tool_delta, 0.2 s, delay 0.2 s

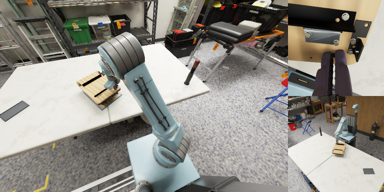R -205 506 484, -1 100 0, 36 0 93, 4. Base. Camera 615, 0 78 62, 100 0 0

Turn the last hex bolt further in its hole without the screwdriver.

R500501506500500500496 B500500500
